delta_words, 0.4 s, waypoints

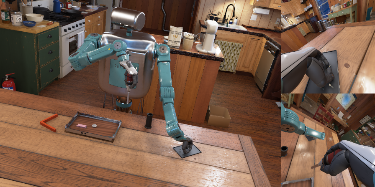R 6 566 1256, -3 100 0, 70 2 -71, 25, tips 16 25 124, 24 66 125, 6 66 124. L 398 910 1139, 28 94 -21, -60 0 -80, 3, tips 18 -34 106, 18 -60 108, 7 -44 74. Base. Camera 911, 5 44 90, 99 -12 0

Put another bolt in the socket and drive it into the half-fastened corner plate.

R right 1 up 1 away 1 tipaway 0 close 14t503533487i498487496m500487495 L down 4 close 1t500500500i500501500m500500499 B500500500
